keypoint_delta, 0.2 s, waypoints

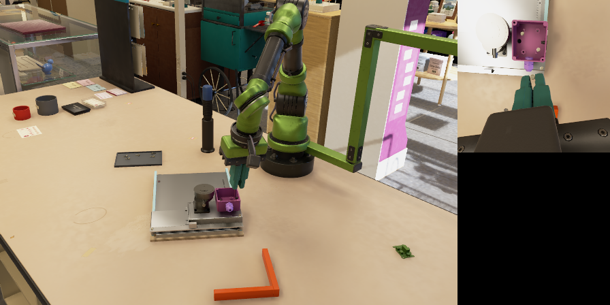R 30 519 917, -11 97 20, 94 3 35, 6. Camera 658, 1 44 90, 100 -2 0

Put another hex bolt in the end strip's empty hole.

R515547471502496523490495519
